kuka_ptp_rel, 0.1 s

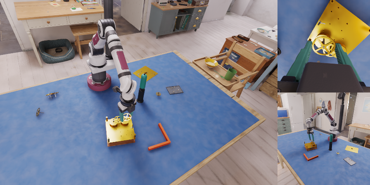R joints 4 39 85 -16 72 -36, 438 -16 132, -9 8 -99, 15 -98 -9, 50. Camera 864 -286 812, -57 43 -70, 51 85 11

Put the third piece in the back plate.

PTP_REL {A1 1.22, A2 1.84, A3 -1.95, A4 -2.16, A5 2.22, A6 0.58}
GRIP(40.1)
